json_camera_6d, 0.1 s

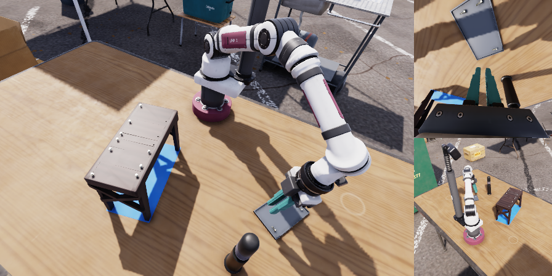R 175 180 549, -31 61 73, 7 78 -62, 11. Camera 619, 7 -65 -76
{"arm": {"position": [0.175, 0.180, 0.549], "rotation": [0.948, 0.137, 0.287, 0.073, 0.784, -0.617], "gripper": 0.011}}

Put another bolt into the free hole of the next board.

{"arm": {"position": [0.209, 0.188, 0.565], "rotation": [0.959, 0.281, 0.024, -0.200, 0.737, -0.646], "gripper": 0.011}}
